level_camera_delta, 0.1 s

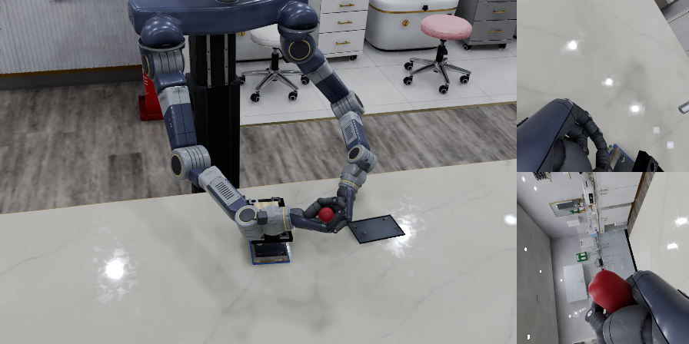R 220 837 1114, 70 -61 36, 68 44 -59, 0, tips 35 63 103, 20 36 71, 6 36 68, -10 32 63, -22 31 60. L 191 1059 1282, -89 25 -38, -45 -64 63, 0, tips 17 -40 106, 19 -53 108, 6 -45 63, -10 -43 56, -22 -41 51. Base. Camera 1149, 1 57 82, 100 -2 0

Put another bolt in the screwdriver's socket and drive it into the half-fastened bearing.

R501501501500500502500t499502499i502510484m500509488r499511491l501509488 L500500500t502484490i504516488m500500501r500500500l501500500 B500500500
